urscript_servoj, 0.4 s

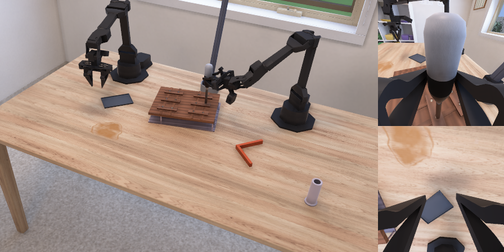R joints 11 8 93 0 79 0, 448 -396 156, 0 0 -100, 19 -98 0, 48. L joints 45 -2 126 96 54 58, 230 65 208, -20 -94 -26, -98 21 0, 36. Camera 1721 614 1085, -74 -31 -59, -42 91 4
servoj([0.1912, 0.1402, 1.6221, -0.0032, 1.3817, 0.0033]) # right
rq_move(69) # right
servoj([0.7887, -0.0273, 2.1959, 1.6742, 0.9487, 1.0179]) # left
rq_move(116) # left

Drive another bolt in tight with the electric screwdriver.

rq_move(70) # right
servoj([0.7826, -0.0263, 2.1959, 1.6762, 0.9498, 1.0176]) # left
rq_move(155) # left
